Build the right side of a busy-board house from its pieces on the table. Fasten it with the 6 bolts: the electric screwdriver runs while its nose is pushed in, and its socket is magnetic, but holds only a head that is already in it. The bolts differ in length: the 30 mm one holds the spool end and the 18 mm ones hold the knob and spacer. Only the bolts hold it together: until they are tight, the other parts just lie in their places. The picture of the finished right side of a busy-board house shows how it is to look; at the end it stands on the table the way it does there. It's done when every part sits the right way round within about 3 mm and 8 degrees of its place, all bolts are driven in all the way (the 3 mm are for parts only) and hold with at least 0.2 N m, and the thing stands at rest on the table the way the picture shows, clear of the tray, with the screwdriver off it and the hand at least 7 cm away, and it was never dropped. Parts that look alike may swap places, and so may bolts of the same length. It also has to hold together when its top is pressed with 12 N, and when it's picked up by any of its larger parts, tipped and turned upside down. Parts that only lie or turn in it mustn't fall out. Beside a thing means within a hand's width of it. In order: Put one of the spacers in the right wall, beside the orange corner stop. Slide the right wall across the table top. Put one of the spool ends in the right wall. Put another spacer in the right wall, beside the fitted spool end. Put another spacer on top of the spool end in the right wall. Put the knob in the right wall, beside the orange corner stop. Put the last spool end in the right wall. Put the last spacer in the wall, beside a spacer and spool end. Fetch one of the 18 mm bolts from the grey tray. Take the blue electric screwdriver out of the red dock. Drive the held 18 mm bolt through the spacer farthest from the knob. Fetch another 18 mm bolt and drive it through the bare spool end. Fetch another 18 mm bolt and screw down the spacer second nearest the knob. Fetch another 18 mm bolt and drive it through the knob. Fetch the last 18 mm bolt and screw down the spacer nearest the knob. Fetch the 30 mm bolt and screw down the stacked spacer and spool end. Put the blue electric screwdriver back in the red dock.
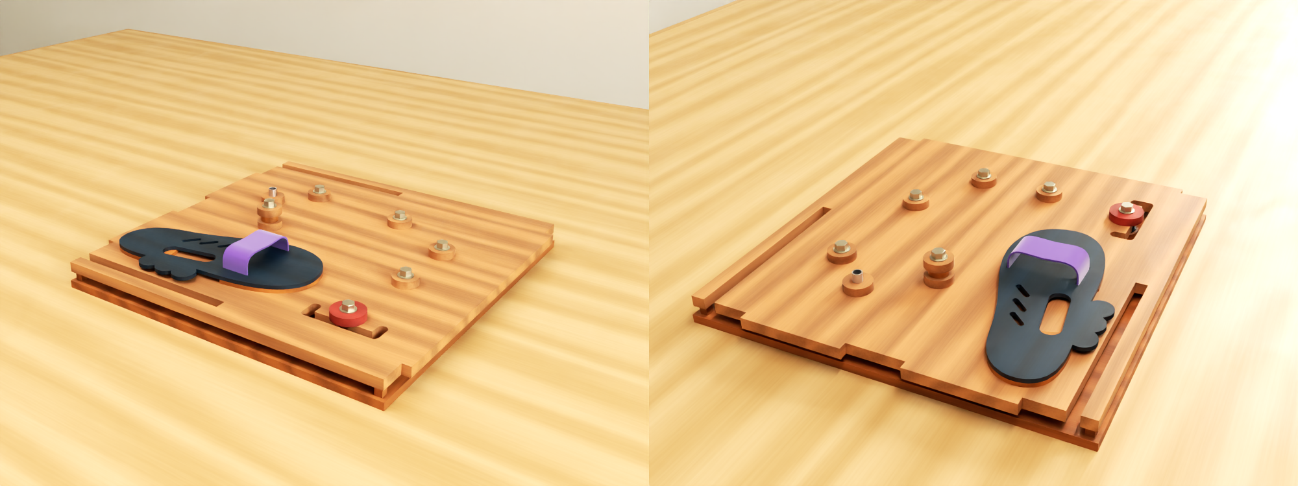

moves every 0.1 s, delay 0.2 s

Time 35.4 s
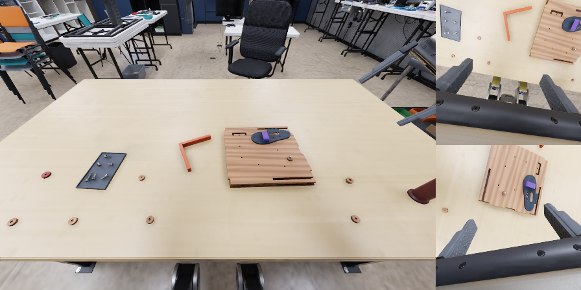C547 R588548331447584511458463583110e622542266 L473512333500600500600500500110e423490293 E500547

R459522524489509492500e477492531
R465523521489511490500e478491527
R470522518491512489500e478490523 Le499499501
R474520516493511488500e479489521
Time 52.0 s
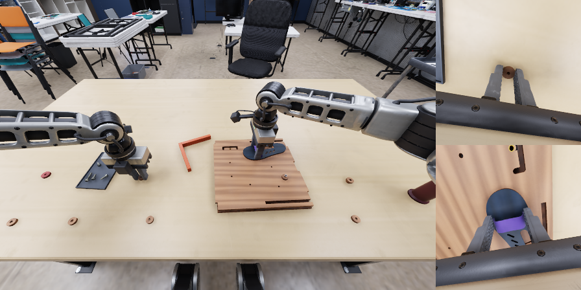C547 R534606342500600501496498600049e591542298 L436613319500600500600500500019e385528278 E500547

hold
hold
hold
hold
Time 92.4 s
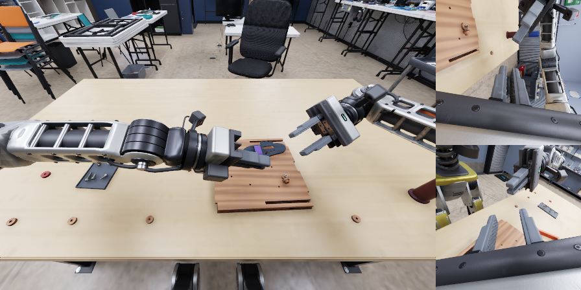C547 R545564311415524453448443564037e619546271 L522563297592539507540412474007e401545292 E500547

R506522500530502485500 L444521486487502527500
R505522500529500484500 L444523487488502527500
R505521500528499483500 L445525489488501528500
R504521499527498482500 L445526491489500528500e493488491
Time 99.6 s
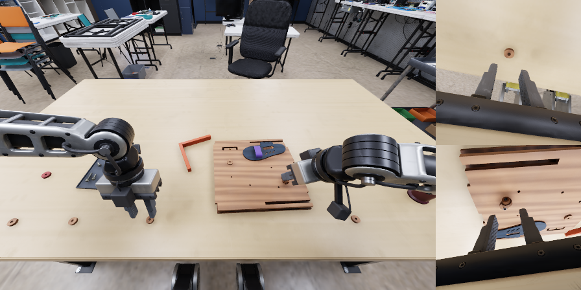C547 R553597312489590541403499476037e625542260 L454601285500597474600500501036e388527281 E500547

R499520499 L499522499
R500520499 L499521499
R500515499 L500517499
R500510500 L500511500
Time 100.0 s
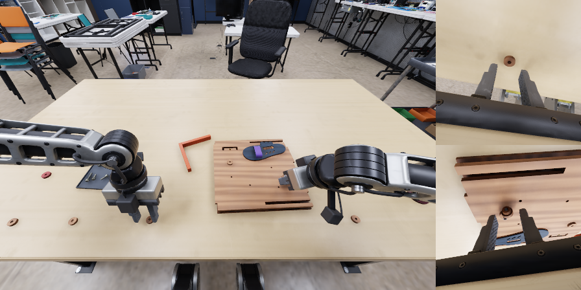C547 R552603312489590541403499476037e624545260 L454609285500596474600500501036e388530282 E500547

R500505500 L500505500
L500502500
hold
R500500500500500500476 L500500500500500500478
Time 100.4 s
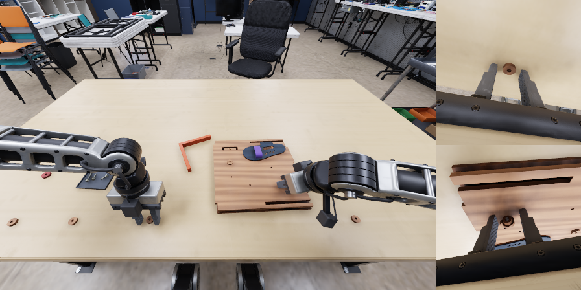C547 R552607312489590541403499476037e624547260 L453613285500597474600500501036e389533282 E500547

hold
hold
hold
hold
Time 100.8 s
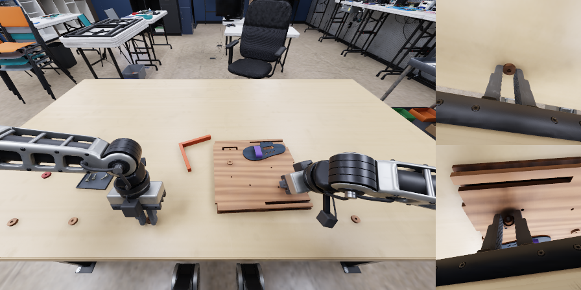C547 R552607312489590541403499476019e624547260 L453613285500597474600500501019e389533282 E500547

R500500500500500500492 L500500500500500500494
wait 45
R501497499500501500500
R501488499499501501500
R500481499497503504500
R498481500492508511500
R496485503487513517500
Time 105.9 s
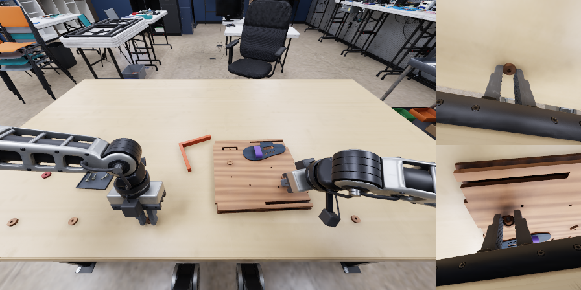C547 R553604311489591540403498478019e624546260 L453613285500597474600500501019e389533282 E500547

R495489506483515519500
R495490508482515519500
R494491509481516518500
R494492510479516517500
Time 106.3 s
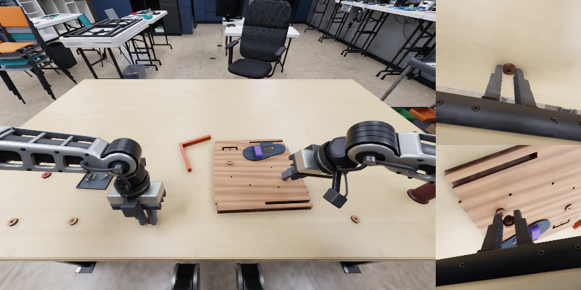C547 R551598313473593525404473499019e625542258 L453613285500597474600500501019e389533282 E500547

R494495510478515515500e495501513
R494496510477515514500
R494496509476514513500
R495497510476514511500
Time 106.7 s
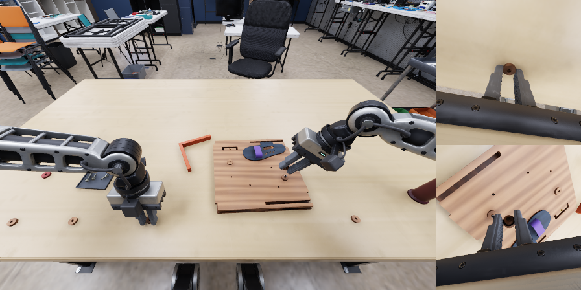C547 R549595317455589505416456532019e624542262 L453613285500597474600500501019e389533282 E500547

R495498510475513510500
R495500511473512509500
R495501511473512507500
R495502511473511506500
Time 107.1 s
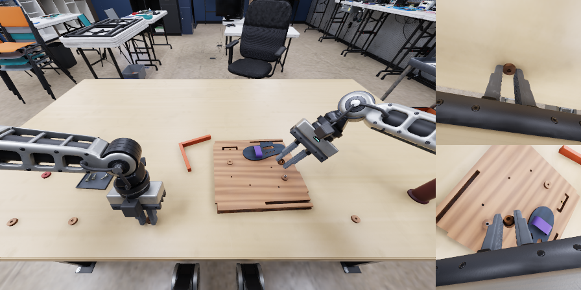C547 R547594321440578484433461563019e620545269 L453613285500597474600500501019e389533282 E500547

R495503509473509505500
R496506507475507504500
R497508504481505502500
R498508502488503501500
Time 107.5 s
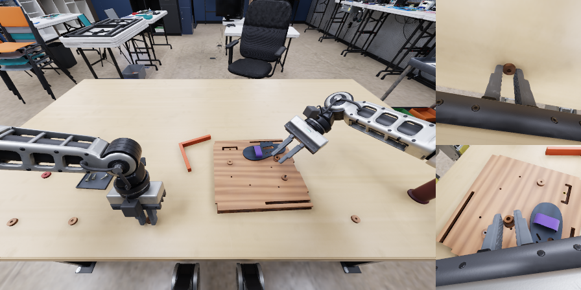C547 R545595326430562465446487583019e612550278 L453613285500597474600500501019e389533282 E500547

R499505501495502500500
hold
hold
hold
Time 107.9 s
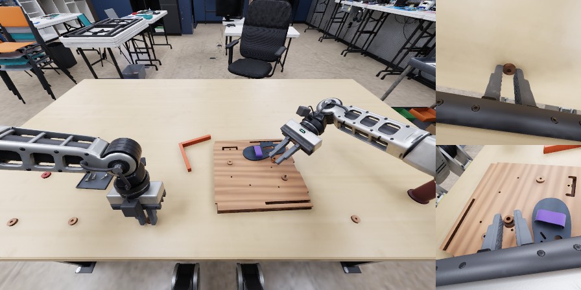C547 R544597327427555459450499587019e607553283 L453613285500597474600500501019e389533282 E500547

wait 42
R500503500499500500500
R501511500
R501517499
R501517499
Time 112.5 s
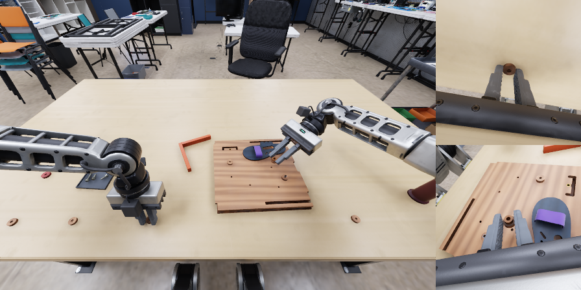C547 R544598327428555459450499587019e607553283 L453613285500597474600500501019e389533282 E500547

R500514499
R500510499
R500507500500500500517
hold
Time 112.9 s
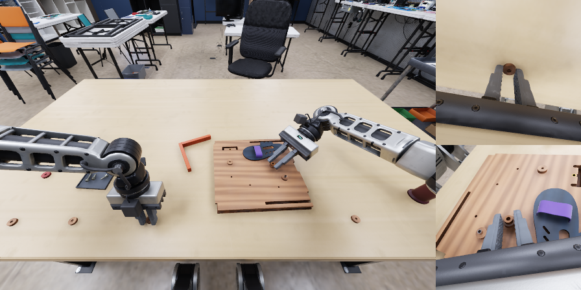C547 R544604326427555458450500587019e606556283 L453613285500597474600500501019e389533282 E500547

R500501500
hold
hold
hold
hold
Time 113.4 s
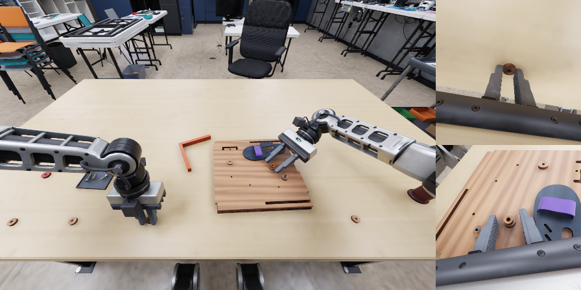C547 R544606326427555458450500587036e605557283 L453613285500597474600500501019e389533282 E500547

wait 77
R500498500 L500498500
R501489500e505492500 L501489500500500499500
R501478499500501501500 L504479502499500497500
R500472495499506504500 L513470505499501492500
R498472491498510509500 L521466508498501486500
R497476485498513512500 L527468510498501482500
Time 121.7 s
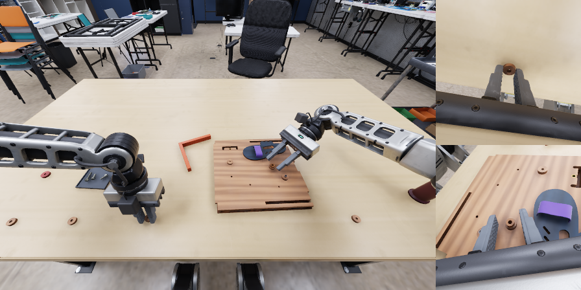C547 R545601326427555459451499587036e607554282 L454608285502596474600498501019e388530281 E500547

R495480481497514512500 L530472512498500481500
R491484479497513512500 L534475513498500481500e503498503
R488486479497513513500 L537477513498500481500
R485489479497513514500 L537480513499500481500
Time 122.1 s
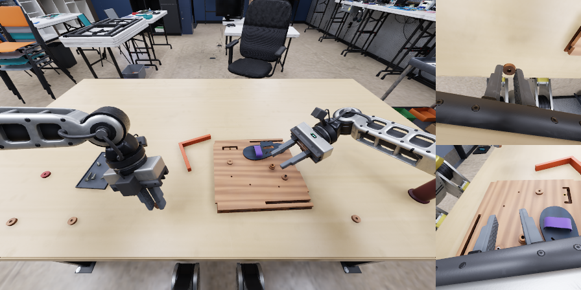C547 R543591320414542472467496594036e617552271 L465594289524593471597474500019e386528279 E500547

R483491480496513513500 L536481512500500481500
R481489486496512513500 L537482514500499481500
R479488491497511512500 L538483514500499481500
R481490495498508509500 L539485514500499481500e512511512
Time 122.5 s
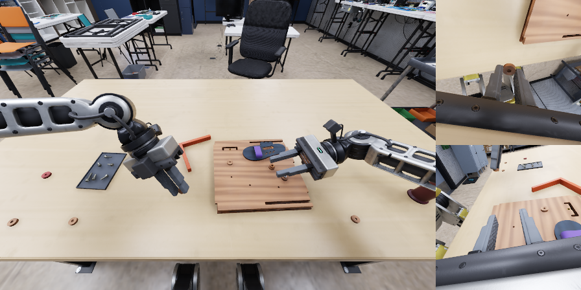C547 R537586311404523488487496599036e623551258 L480586295549582470586449500019e389531282 E500547

R485492498498505506500e500504498 L540487514501499481500
R491495500 L541488514501499481500
L541489513501498481500
R499501500500500500500 L540493510501498482500
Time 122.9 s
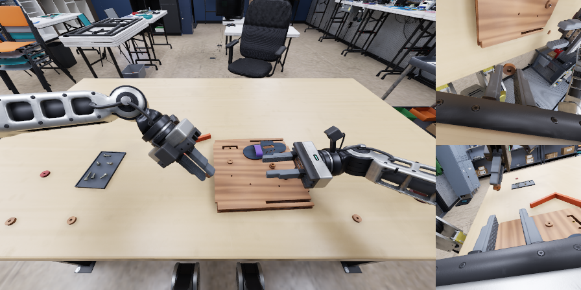C547 R529581309400510499499500600036e624552254 L497578301570565470569427501019e394534288 E500547

L539496508502498483500
L532500506501498488500
L523504504501499494500
L512503502
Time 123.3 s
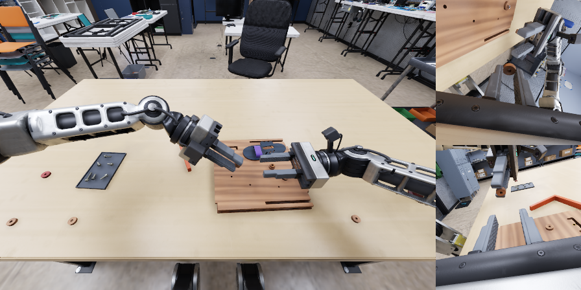C547 R528581309400509500500500600036e624552254 L514575306585545473547412501019e402545292 E500547

L504501501500500499500
hold
hold
hold
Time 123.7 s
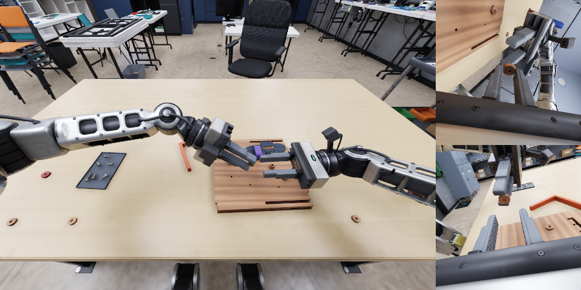C547 R528581309400509500500500600036e624552254 L521576307588541474542409500019e406549294 E500547

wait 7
R498499499
R489496499
R482493499
R483492499
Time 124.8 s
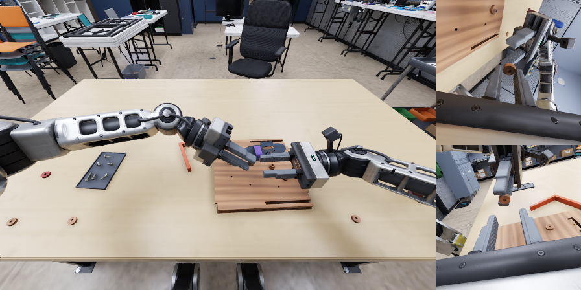C547 R528581309400509500500500600036e624552255 L521576307588540474542409501019e406549294 E500547

R488494499
R495497500
hold
hold
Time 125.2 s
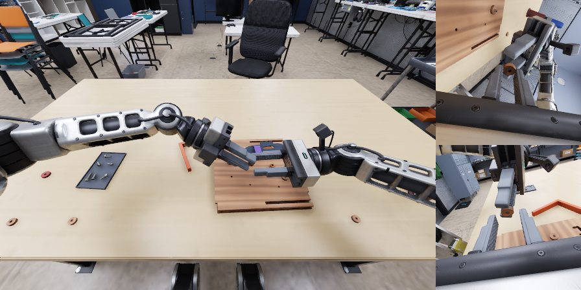C547 R521578308400509500500500600036e623554257 L521576307588540474542409501019e406549294 E500547

hold
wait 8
R498500500
R498501500500500500476
R498501500
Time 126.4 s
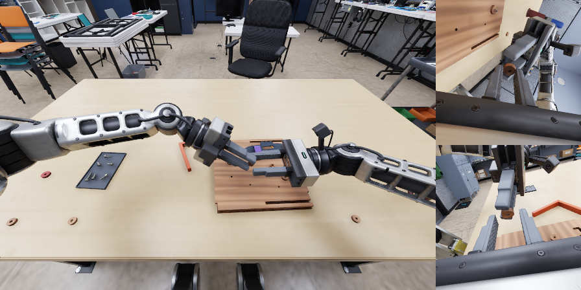C547 R521578308400509500500500600036e623554257 L521576307588540474542409501019e406549294 E500547

hold
hold
R500500500500500500492
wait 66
L500500500500500500517
hold
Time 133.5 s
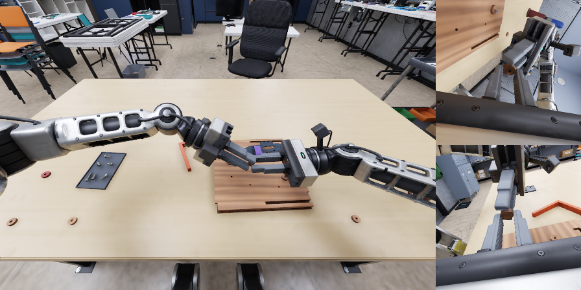C547 R521578308400509500500500600019e623554257 L521576307588541474542409501019e406549294 E500547

hold
hold
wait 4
R502501500500500499500 L497499500
R508505500500500496500 L489495499
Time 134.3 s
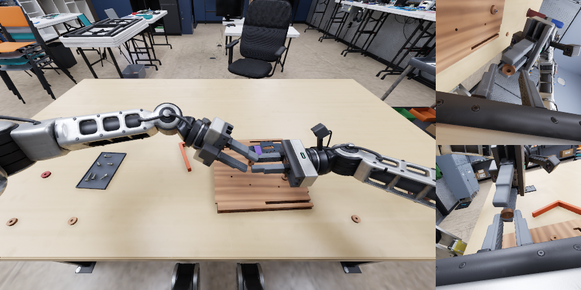C547 R520578308400509500500500600019e623554257 L521576307588540474542409501036e406549294 E500547

R513509500500500490500 L477491499500499502500
R514512499500500480500 L463491500500499506500
R512512499500499472500 L453494499500499510500e469476481
R513512501500500469500 L449498496500498514500
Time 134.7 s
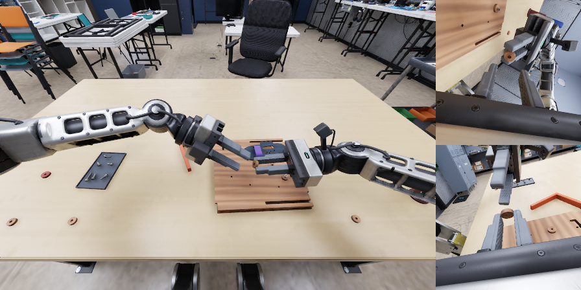C547 R524581308402519500500500600019e624551256 L514574307587542475544410501036e402547292 E500547

R514511501500500469500 L448501493499497517500
R515510501500500468500 L446504491499497517500
R516510500500500468500 L444507491500496517500
R517509501500501468500e492488522 L444509491500496518500e477484467
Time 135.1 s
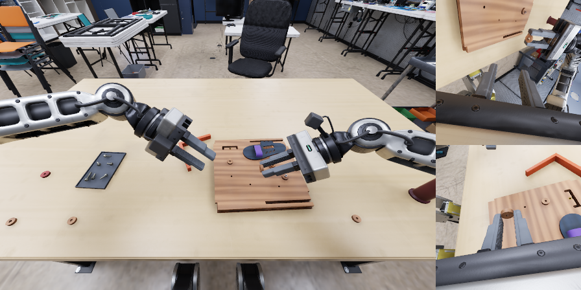C547 R530585308420560500499499600019e625542258 L492572305577559478562421504036e389537282 E500547

R518508501500501468500 L445510490500496518500
R518508501500500468500 L446511490501496517500
R517509501500500468500 L445513490501496517500
R516508501500501468500 L443514489501495517500
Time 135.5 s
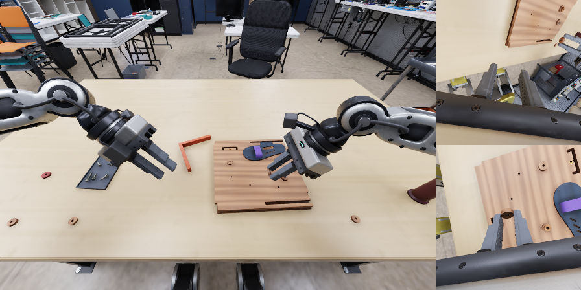C547 R537589309455590500499499600019e622538267 L469577300562577483579439508036e379531268 E500547

R515509500500501468500e472493539 L443515489501495517500
R513509500500500468500 L444515488501495518500e491499464
R511508501499500468500e462496538 L446515488502495518500
R509507501500500469500e458497536 L447514489503495517500e495497466
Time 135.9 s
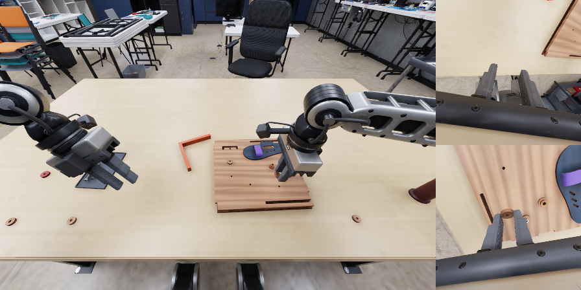C547 R544591309501600501500499600019e613534282 L445581296543590488590459513036e373529252 E500547

R507510499500500472500e459491531 L448517490503494517500
R505508500500500479500e466486523 L448519490503494516500e499504468
R503506500500500487500e476488514 L449521489503494516500
R502505500499500494500 L454523488503495514500e501504471
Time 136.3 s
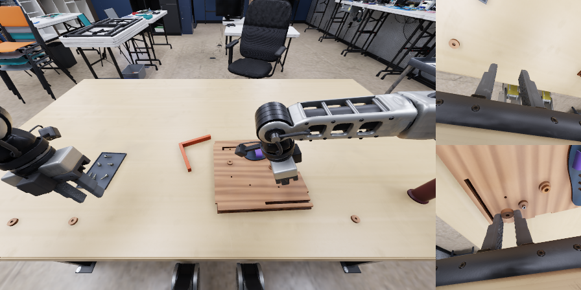C547 R547597309542591501499499600019e596534297 L423590291520598495596481520036e371530237 E500547

L462521491503496511500
R500500499 L474520493502498507500
L485518496
L494509498500500501500
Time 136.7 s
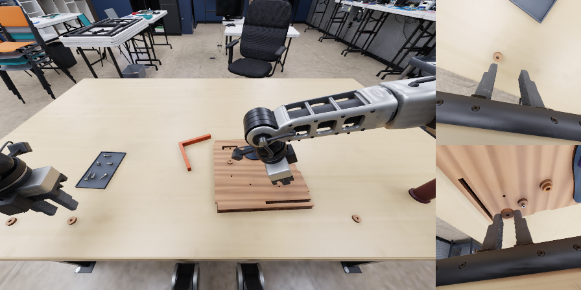C547 R548597309550587500500500600019e589528301 L404598287502600499597498526036e371529225 E500547

hold
hold
hold
hold
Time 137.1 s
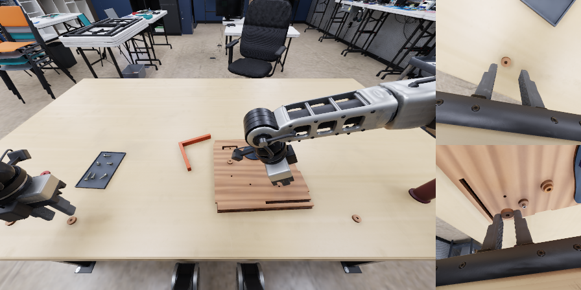C547 R548597309549587500499500600019e589528301 L402601286501600500597499526036e371529223 E500547

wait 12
R500502500 L499502500
R500509500e497499502 L498510499
R501516500e494498503 L498518498e500502502
R500518500 L498522497
R500515499 L498521498
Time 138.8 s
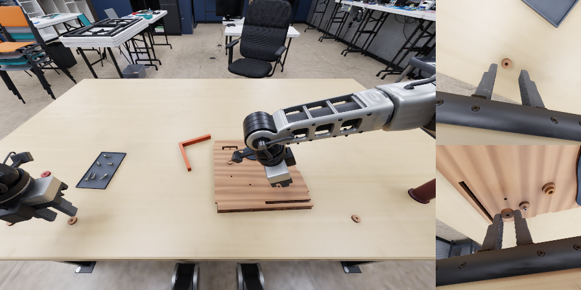C547 R548600309550587500499500600019e589529301 L401605286501600500597499526036e371529223 E500547

R500510500 L498515499
R501507500 L499510500
L500505500
hold
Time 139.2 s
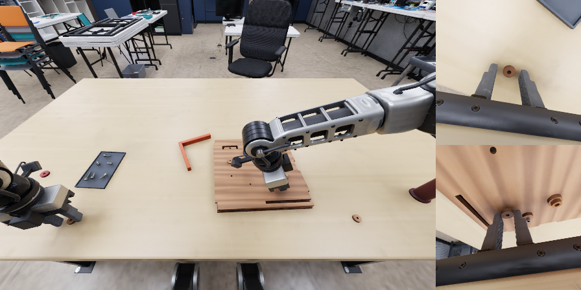C547 R548605309549587500499500600019e587530302 L401611285501600500597499526036e371529225 E500547

R500500500
R500500500500500500517 L500500500500500500478
hold
hold
hold
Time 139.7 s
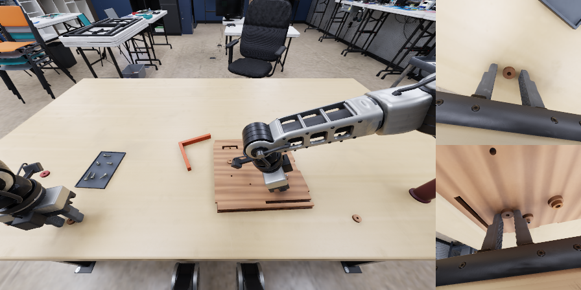C547 R548605309549587500499500600026e587530302 L401612285501600500597499526029e371529226 E500547

hold
L500501500500500500494
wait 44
R500499500 L500499500
R499491501500500501500 L500491501
R499481502500501504500 L502481502500500499500
R498475502498503513500 L514470506500499495500
R496474503496505522500 L528464512500498490500
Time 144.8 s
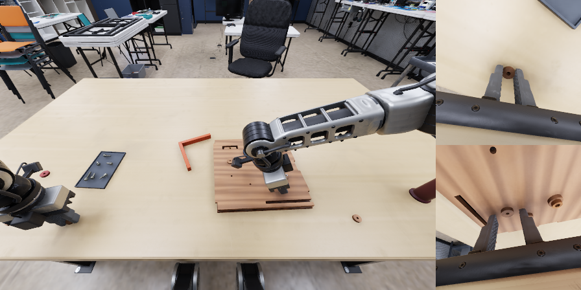C547 R548604309549587500499500600036e588529301 L401611285501600500597499526019e371529225 E500547

R495474506495507527500 L537465517500497485500
R494473508494507529500 L540469518499497482500
R493473509493507529500e532498471 L541473518499497481500
R493475510493507529500 L542476518499497482500
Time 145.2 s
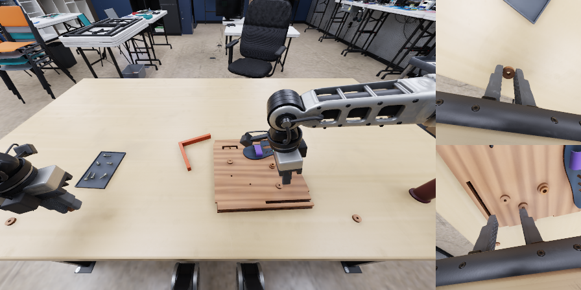C547 R547593311523597494505505600036e601525293 L411597290514599500595487529019e371529227 E500547

R494475512493508529500 L544479518499497482500e500498524
R494474513493508528500 L546480520499497481500
R492473515492507528500 L547481521499497481500
R490473517492507529500 L545481521499498481500e503498528
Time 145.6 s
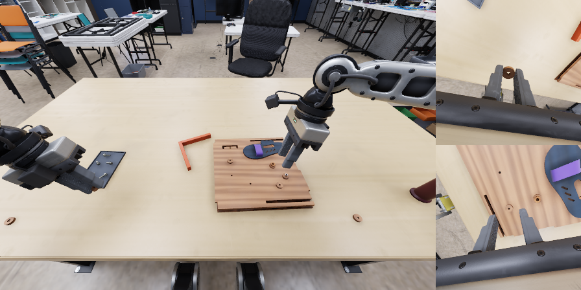C547 R544581315479596483511519598036e613525282 L429586297540592500587463533019e370530236 E500547

R489472518492507529500 L545482520499498481500
R487472517491507528500 L545484520498497482500
R485476516491506527500 L546485520498497482500e508501530
R483479514492505526500e496517504 L547484520498498481500
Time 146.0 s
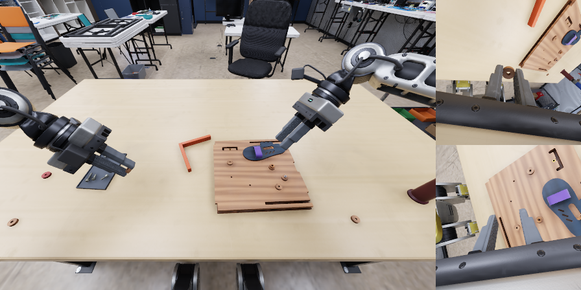C547 R540571322440577477509535593036e617530277 L448580306563577500572441537019e372531248 E500547

R481486509494504519500 L547484519498498481500e511504531
R481494505496502511500 L547485518498498481500
R487496502498501506500 L547484516498498482500
L548486514498498482500
